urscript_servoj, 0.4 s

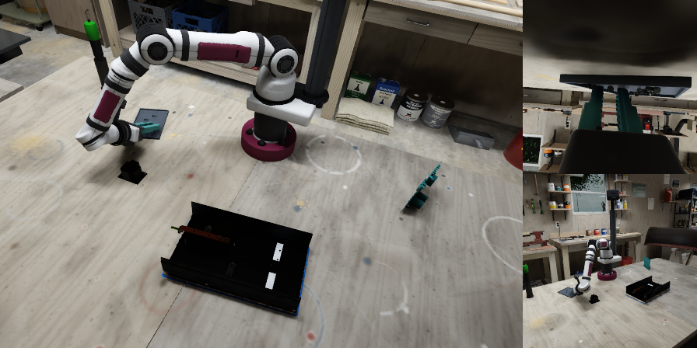R joints 48 73 73 -73 105 -57, 105 -349 777, -88 2 -47, -2 -100 0, 13. Camera 760 214 1432, -67 -20 -72, -36 93 8
servoj([0.8329, 1.2799, 1.2729, -1.2819, 1.8412, -0.9929])
rq_move(213)

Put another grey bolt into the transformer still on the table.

servoj([0.8346, 1.2821, 1.2669, -1.2816, 1.8465, -0.9961])
rq_move(254)
